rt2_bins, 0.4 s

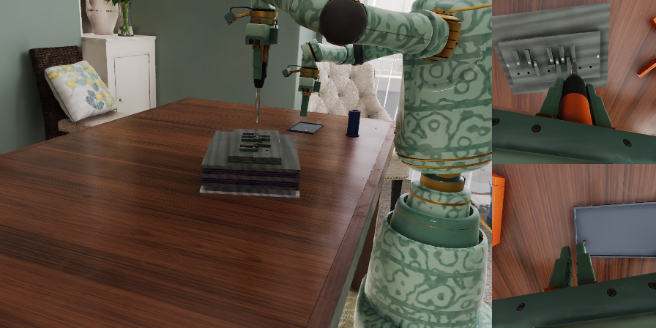R 474 -94 71, 2 15 -99, 11 -98 -15, 9. L 494 336 249, 0 1 -100, 0 -100 -1, 30. Base. Camera 107 1447 391, 33 -89 -31, -93 -36 4

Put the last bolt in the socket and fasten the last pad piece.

0 123 122 124 106 131 106 233 125 137 118 128 128 128 255 128 128 128
